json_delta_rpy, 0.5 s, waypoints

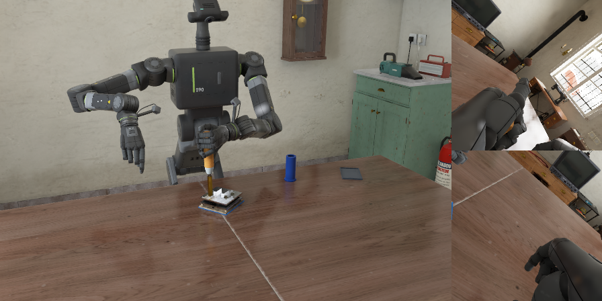R 499 -367 153, 0 1 -100, 100 2 0, 30, tips 16 16 124, 15 78 125, 6 44 74, -10 40 66, -22 39 59. L 549 -205 254, -23 -97 -3, -97 23 1, 0, tips 54 -100 78, 22 -35 70, 5 -30 65, -11 -31 67, -30 -50 78. Base. Camera 1864 -495 671, -90 29 -33, 31 95 -2

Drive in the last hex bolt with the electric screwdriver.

{"right": {"position": {"x": 0.5, "y": -0.1, "z": -0.3}, "rotation": {"roll": 0.0, "pitch": 0.1, "yaw": 0.0}, "grip": 0.32, "thumb": {"thumb_x": -0.2, "thumb_y": -0.3, "thumb_z": 0.0}, "index": {"index_x": -0.3, "index_y": 0.2, "index_z": 0.0}, "middle": {"middle_x": 0.0, "middle_y": 0.1, "middle_z": -0.4}, "ring": {"ring_x": 0.2, "ring_y": 0.1, "ring_z": -0.6}, "little": {"little_x": 0.1, "little_y": 0.4, "little_z": 0.3}}, "left": {"position": {"x": 2.6, "y": 1.5, "z": 24.3}, "rotation": {"roll": -0.1, "pitch": 0.2, "yaw": -0.1}, "thumb": {"thumb_x": 0.4, "thumb_y": 0.1, "thumb_z": 0.2}, "index": {"index_x": 0.1, "index_y": -2.5, "index_z": -5.3}, "middle": {"middle_x": -0.1, "middle_y": -3.4, "middle_z": -5.5}, "ring": {"ring_x": -0.3, "ring_y": -1.6, "ring_z": -4.0}, "little": {"little_x": 0.3, "little_y": -0.1, "little_z": -0.8}}, "base": {"forward": 0.0, "left": -0.1, "turn_left": 0.0}}
